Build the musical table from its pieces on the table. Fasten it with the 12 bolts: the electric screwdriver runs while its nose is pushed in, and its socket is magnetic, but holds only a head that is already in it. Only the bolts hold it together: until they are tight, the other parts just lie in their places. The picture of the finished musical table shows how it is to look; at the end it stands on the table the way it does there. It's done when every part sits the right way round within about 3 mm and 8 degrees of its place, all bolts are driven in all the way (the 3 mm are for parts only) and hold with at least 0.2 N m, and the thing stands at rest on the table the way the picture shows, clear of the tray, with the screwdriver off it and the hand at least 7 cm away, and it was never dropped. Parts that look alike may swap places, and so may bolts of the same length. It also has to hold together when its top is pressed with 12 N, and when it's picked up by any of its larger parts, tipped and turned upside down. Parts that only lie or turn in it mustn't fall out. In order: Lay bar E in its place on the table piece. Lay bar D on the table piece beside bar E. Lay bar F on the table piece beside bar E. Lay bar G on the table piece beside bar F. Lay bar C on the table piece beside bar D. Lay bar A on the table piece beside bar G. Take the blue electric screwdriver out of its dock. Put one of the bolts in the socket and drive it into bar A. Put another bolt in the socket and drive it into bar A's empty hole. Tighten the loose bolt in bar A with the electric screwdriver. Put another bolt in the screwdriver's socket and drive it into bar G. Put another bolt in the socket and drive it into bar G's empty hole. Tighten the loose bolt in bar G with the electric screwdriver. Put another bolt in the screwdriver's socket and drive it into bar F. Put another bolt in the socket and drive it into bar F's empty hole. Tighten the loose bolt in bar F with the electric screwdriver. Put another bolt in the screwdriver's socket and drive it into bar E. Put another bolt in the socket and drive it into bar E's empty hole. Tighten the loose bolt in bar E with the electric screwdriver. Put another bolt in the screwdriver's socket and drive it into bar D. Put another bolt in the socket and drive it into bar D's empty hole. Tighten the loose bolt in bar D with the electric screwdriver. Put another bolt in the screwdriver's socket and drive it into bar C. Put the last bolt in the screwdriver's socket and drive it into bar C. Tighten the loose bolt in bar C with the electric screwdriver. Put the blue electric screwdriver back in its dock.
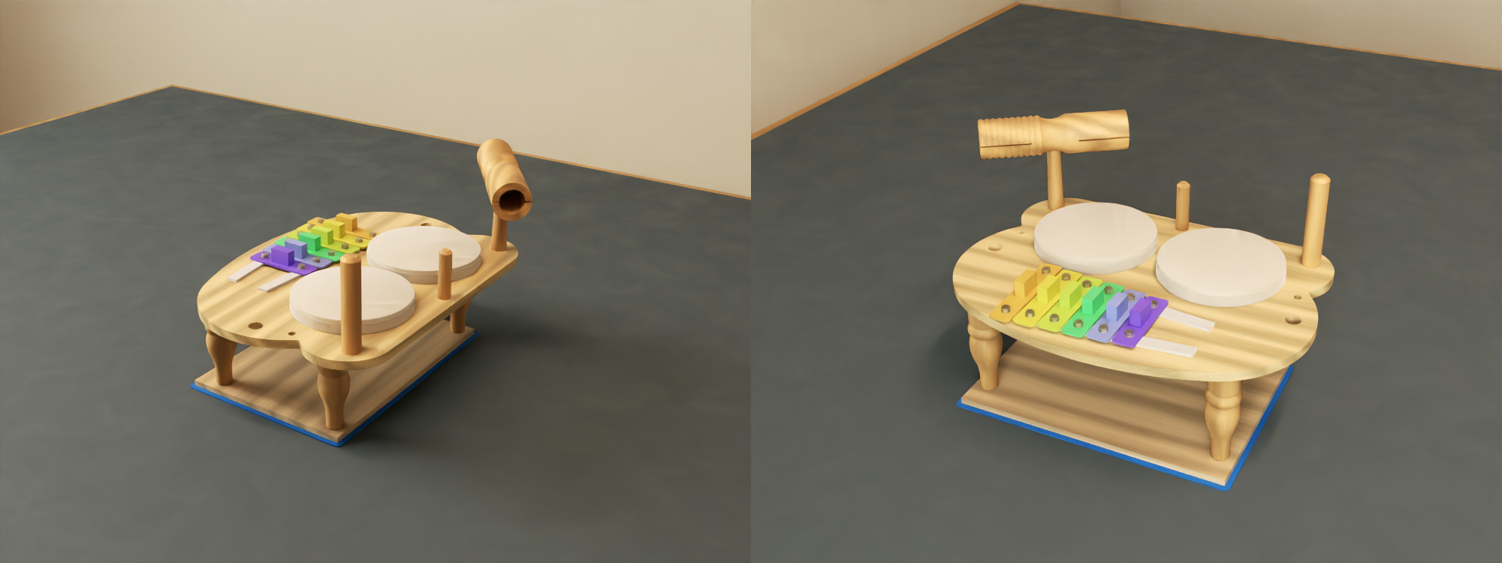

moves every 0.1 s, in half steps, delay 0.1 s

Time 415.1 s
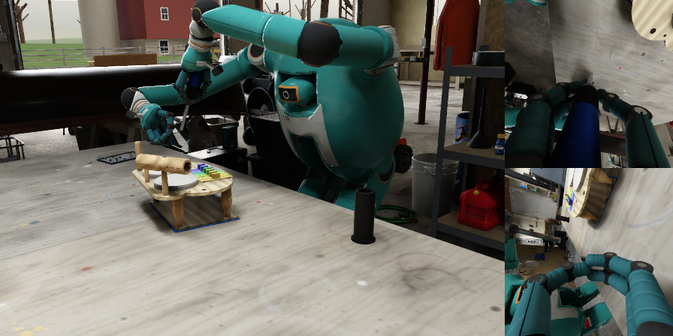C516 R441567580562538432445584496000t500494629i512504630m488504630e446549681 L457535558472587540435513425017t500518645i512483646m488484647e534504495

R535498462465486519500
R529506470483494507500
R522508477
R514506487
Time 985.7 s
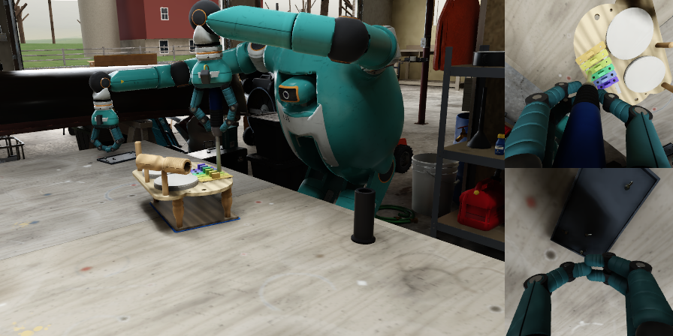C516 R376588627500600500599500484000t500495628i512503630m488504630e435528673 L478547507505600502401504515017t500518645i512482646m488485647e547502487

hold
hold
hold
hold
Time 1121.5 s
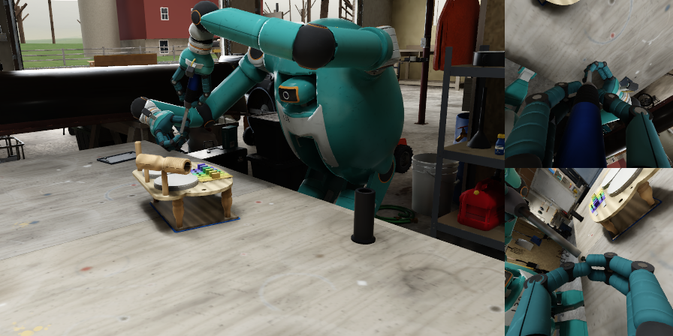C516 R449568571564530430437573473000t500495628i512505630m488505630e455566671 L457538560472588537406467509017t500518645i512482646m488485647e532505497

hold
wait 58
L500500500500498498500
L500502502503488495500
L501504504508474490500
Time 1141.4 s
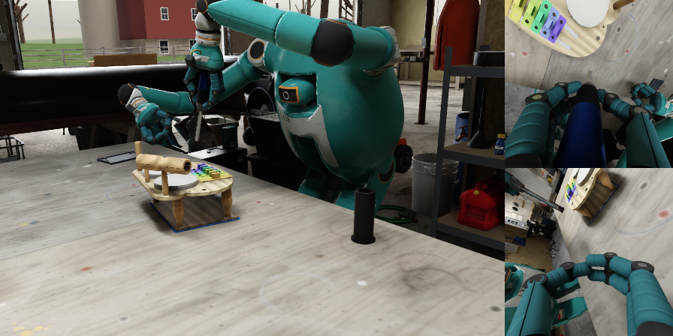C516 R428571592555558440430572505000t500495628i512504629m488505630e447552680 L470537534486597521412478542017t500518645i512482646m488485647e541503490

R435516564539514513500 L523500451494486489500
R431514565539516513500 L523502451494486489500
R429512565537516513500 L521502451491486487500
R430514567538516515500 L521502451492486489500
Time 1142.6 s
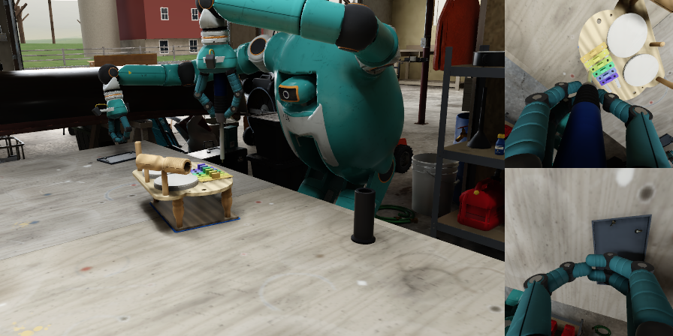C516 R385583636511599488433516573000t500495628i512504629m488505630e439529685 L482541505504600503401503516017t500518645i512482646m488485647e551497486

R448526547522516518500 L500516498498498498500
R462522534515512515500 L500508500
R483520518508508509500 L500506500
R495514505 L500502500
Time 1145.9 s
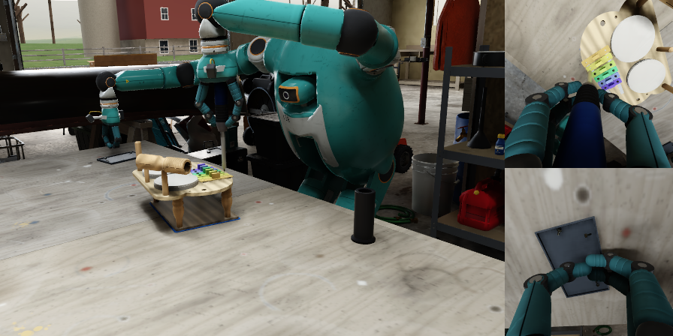C516 R376589644500600500440500580000t500495628i512504629m488505630e439530684 L482544504504600502401504515017t500518645i512482646m488485647e551499486

hold
hold
hold
hold
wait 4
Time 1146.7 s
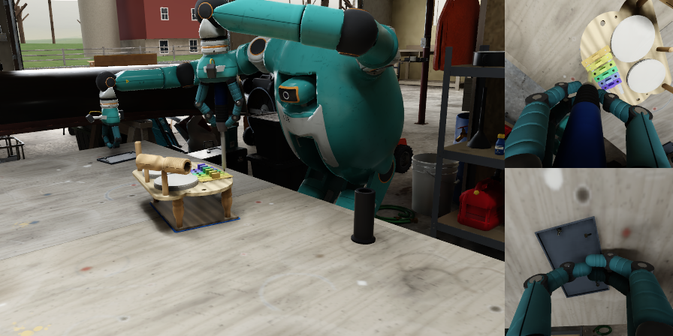C516 R376589644500600500440500580000t500495628i512504629m488505630e439530684 L482544504504600502401504515017t500518645i512482646m488485647e551499486

hold
hold
hold
hold
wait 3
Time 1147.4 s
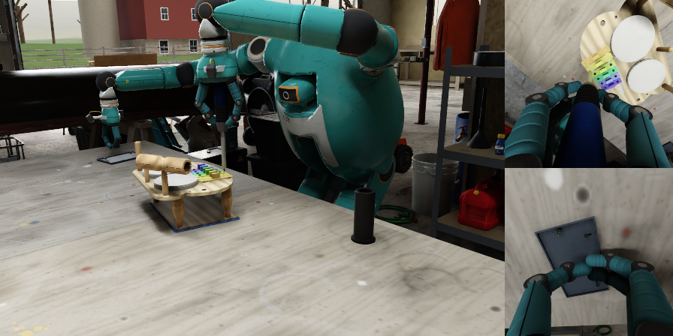C516 R376589644500600500440500580000t500495628i512504629m488505630e439530684 L482544504504600502401504515017t500518645i512482646m488485647e551499486

hold
hold
hold
hold
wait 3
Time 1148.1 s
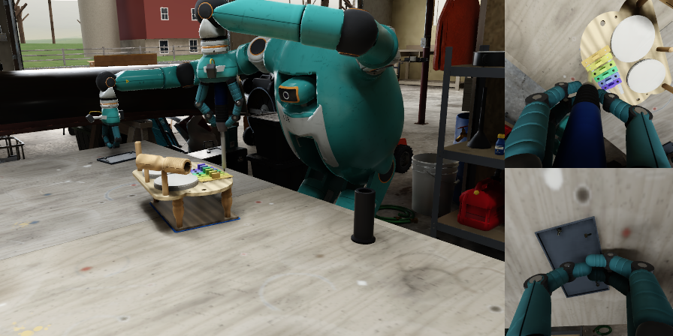C516 R376589644500600500440500580000t500495628i512504629m488505630e439530684 L482544504504600502401504515017t500518645i512482646m488485647e551499486

hold
hold
hold
hold
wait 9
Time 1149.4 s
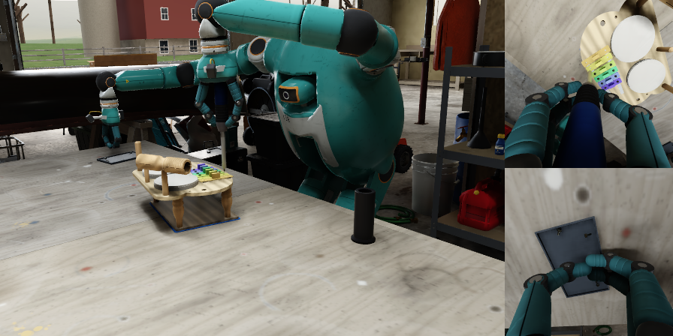C516 R376589644500600500440500580000t500495628i512504629m488505630e439530684 L482544504504600502401504515017t500518645i512482646m488485647e551499486

L501500496
L500500490
L498502488
L499502494
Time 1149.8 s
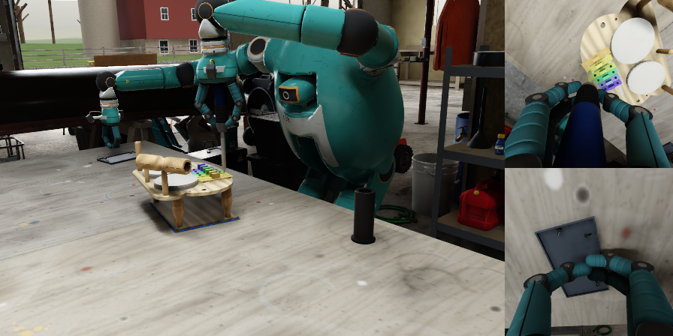C516 R376589644500600500440500580000t500495628i512504629m488505630e439530684 L482544502504600502401504515017t500518645i512482646m488485647e551499486

L500502500
L500502500
L502502500
L502502500
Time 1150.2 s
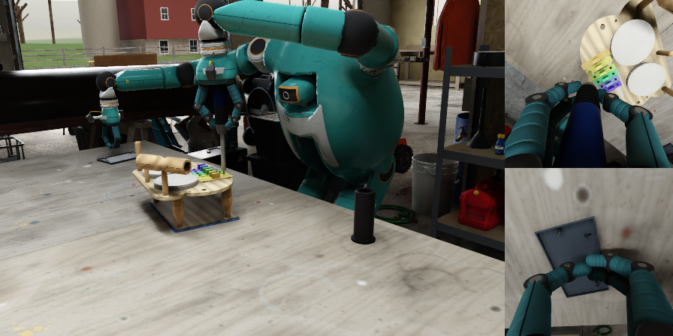C516 R376589644500600500440500580000t500495628i512504629m488505630e439530684 L482545502504600502401504515017t500518645i512482646m488485647e551499486

L502502502
L501502504
hold
L498504502
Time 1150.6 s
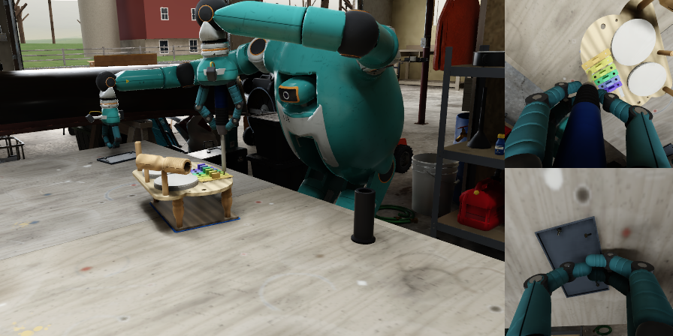C516 R376589644500600500440500580000t500495628i512504629m488505630e439530684 L482545503504600502401504515017t500518645i512482646m488486647e551499486

L498502500
L498502498
L497502496
L499502496
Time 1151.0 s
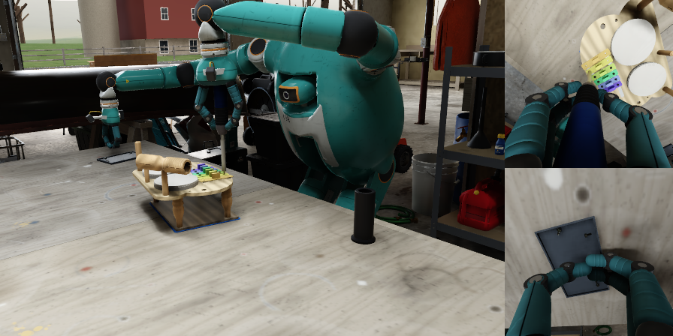C516 R376589644500600500440500580000t500495628i512504629m488505630e439530684 L481545502504600502401504515017t500518645i512482646m488485647e551499486

L502502498
R500500500 L504500499
L504500501
L503502504
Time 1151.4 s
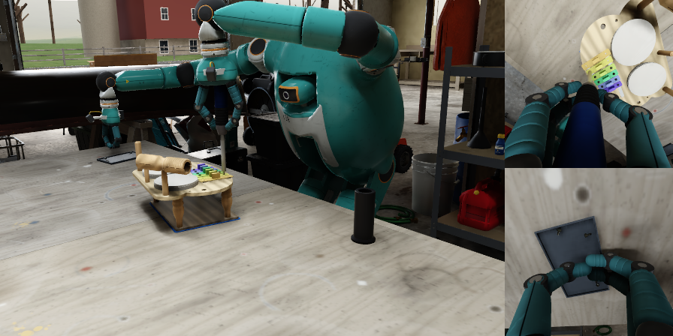C516 R376589644500600500440500580000t500495628i512504629m488505630e439530684 L482545502504600502401504515017t500518645i512482646m488486647e552499486

L499500504
L496500503
L496502503
L496500503
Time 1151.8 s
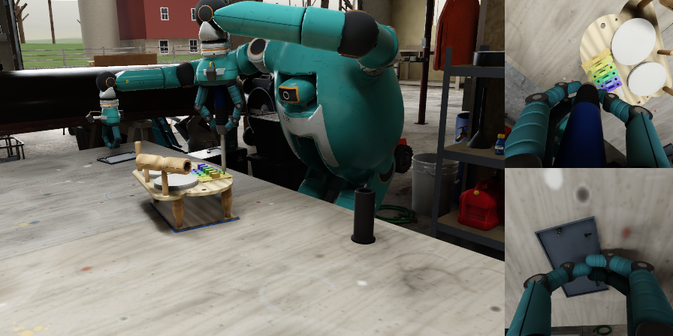C516 R376589644500600500440500580000t500495628i512504629m488505630e439530684 L481545503504600502401504515017t500518645i512482646m488485647e551499486

L496500501
L496500499
L497500496
L501500496
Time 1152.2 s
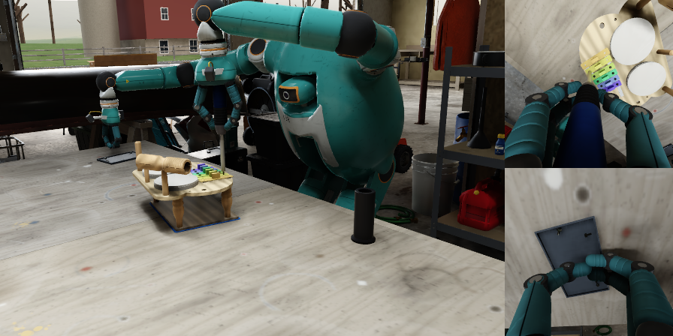C516 R376589644500600500440500580000t500495628i512504629m488505630e439530684 L481545503505600502401504515017t500518645i512482646m488485647e550499486

hold
L504502499
L503502504
hold
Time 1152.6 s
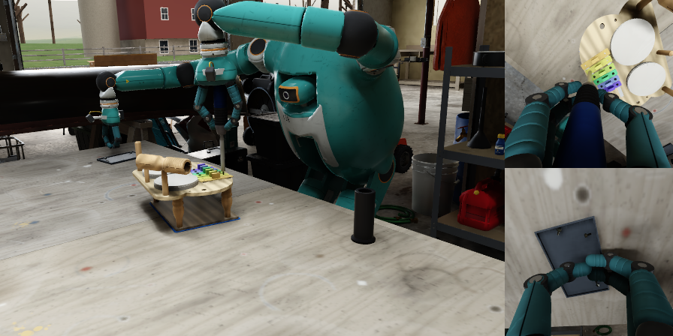C516 R376589644500600500440500580000t500495628i512504629m488505630e439530684 L481546503504600502401504515017t500518645i512482646m488486647e551500486

L499498504
L496498503
L496500501
L495500497
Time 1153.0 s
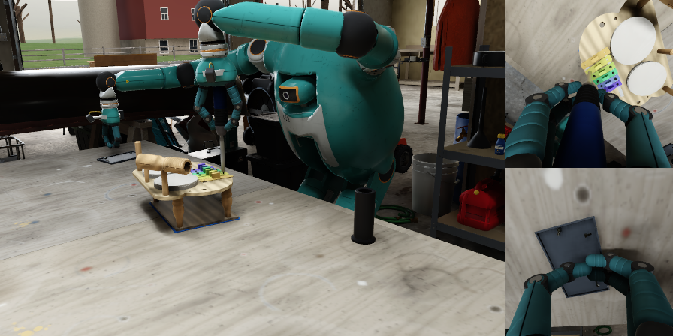C516 R376589644500600500440500580000t500495628i512504629m488505630e439530684 L481546503504600502401504515017t500518645i512482646m488485647e550500486

L499502496
L503502495
L504502497
L502502502
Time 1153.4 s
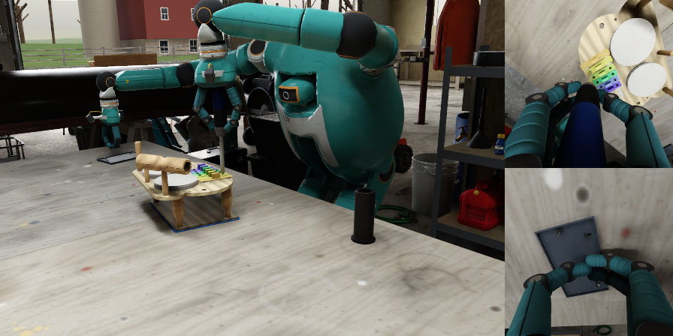C516 R376589644500600500440500580000t500495628i512504629m488505630e439530684 L481546502504600502401504515017t500518645i512482646m488486647e551500486

hold
L500502502
hold
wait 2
Le494542499
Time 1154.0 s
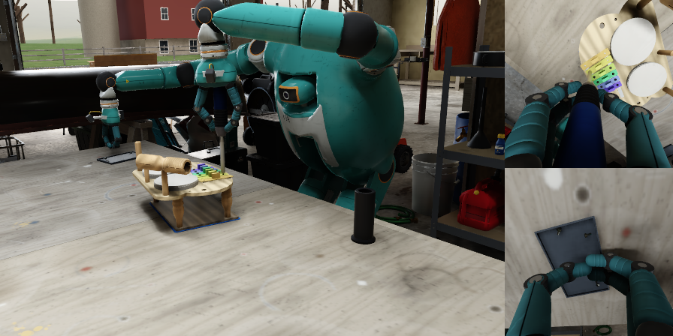C516 R376589644500600500440500580000t500495628i512504629m488505630e439530684 L481546503504600502401504515017t500518645i512482646m488486647e551500486

hold
hold
hold
hold
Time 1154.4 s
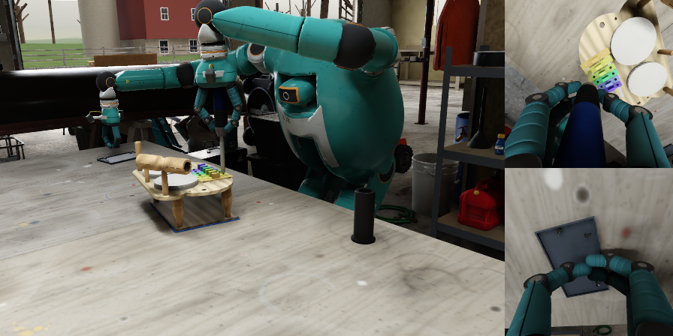C516 R376589644500600500440500580000t500495628i512504629m488505630e439530684 L481546503504600502401504515017t500518645i512482646m488486647e550505486

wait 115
R498502498 L500502500
R489504494 L500506500e504496499
R477510486502498500500 L500508500
R465514476 L500510500e504492499
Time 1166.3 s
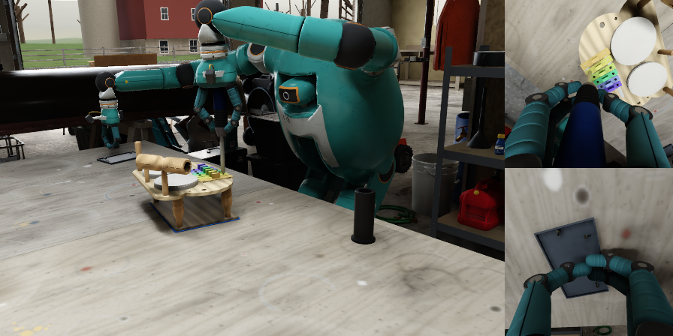C516 R373590643500600500440500580000t500495628i512504629m488505630e438530680 L481547503504600502401503515017t500518645i512482646m488486647e550504486

R460518475 L498514500
R466520480500498502500
R477520486 L500510500m500515493
R489514494
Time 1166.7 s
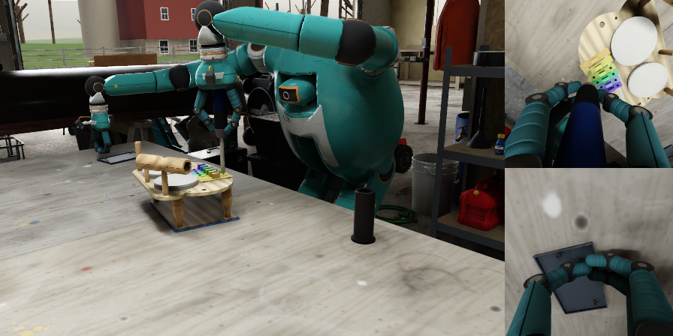C516 R367595639500600501439499579000t500495628i512504629m488505630e435531668 L481548503504600502401504515017t500518645i512482646m488486647e550503486

R498510498
R502506500 Lm500515494
R505502497
R511500496 L502508500
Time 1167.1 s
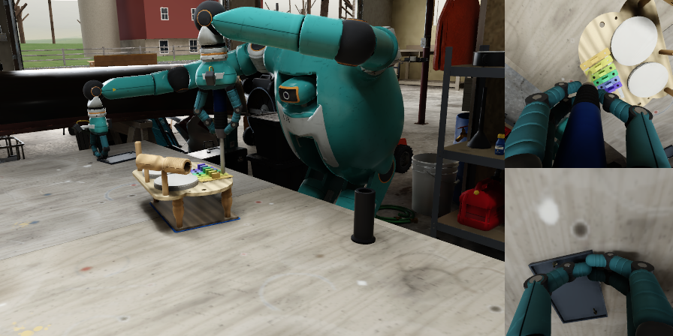C516 R367596638500600501439499579000t500495628i512504629m488505630e435532668 L481548503504600502401504515017t500518645i512482646m488485647e550504486

R517502495
R520502496 L500508502
R522502496 L500510502
R522502496
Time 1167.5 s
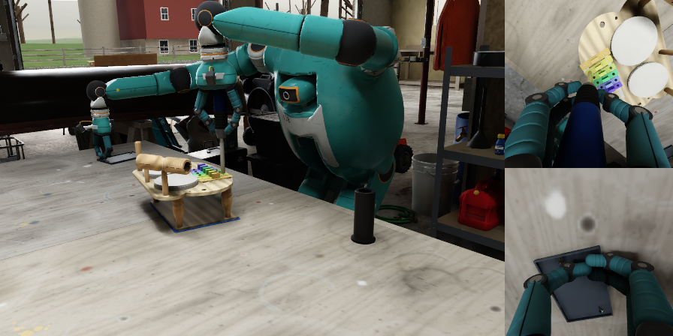C516 R371597637499600501439499579000t500495628i512504629m488505630e436533673 L481548503504600502401504514017t500518645i512482646m488485647e550504486

R518500497
R512494498 L502508500502500500500
R512486500
R516478507 L502504500
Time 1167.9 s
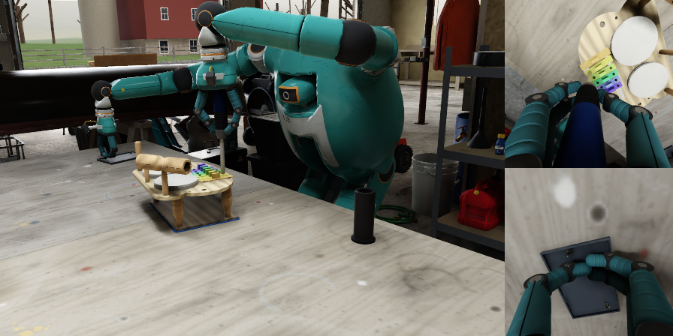C516 R374596637499600501439499579000t500495628i512504629m488505630e437533677 L481548503504600502401503514017t500518645i512482646m488486647e551504486

R522472516 L500500500
R533472520 L500498500
R538474519 L500498502
R532482518
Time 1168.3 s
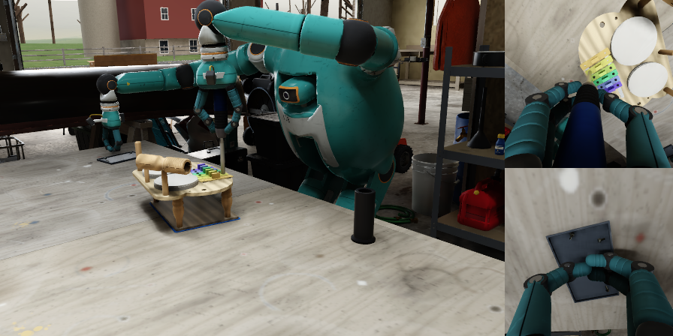C516 R380590640499600501439499579000t500495628i512504629m488505630e440529687 L481547503504600502401503514017t500518645i512482646m488486647e550503486

R521488512
R509496506 L500500500
hold
hold
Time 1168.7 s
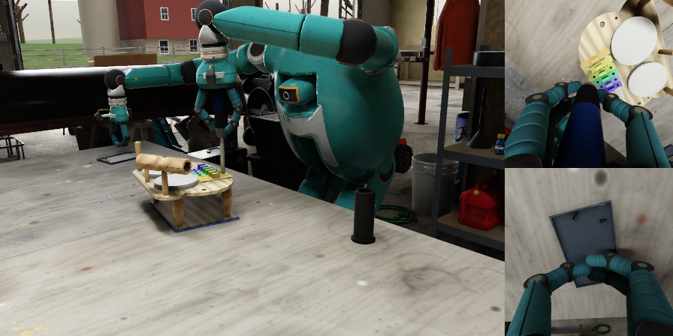C516 R384588642499600501439499579000t500495628i512504629m488505630e441528690 L481547503504600502401503515017t500518645i512482646m488485647e551503486

hold
R500500500
hold
hold
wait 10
